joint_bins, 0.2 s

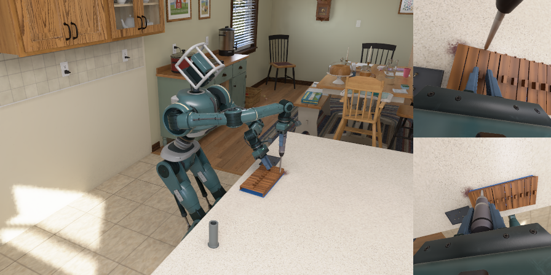R joints 99 -6 -91 50 -81 94 59, 536 62 221, 0 0 -100, -6 -100 0, 33. L joints 48 27 -71 115 -159 91 71, 469 65 57, 59 -3 -81, -4 -100 0, 18. Torso joints 341. Base. Camera 1035 -1652 985, -45 80 -39, 87 49 0

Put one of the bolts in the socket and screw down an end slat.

127 128 128 128 128 127 128 0 127 128 127 127 126 126 128 41 128 128 128 128
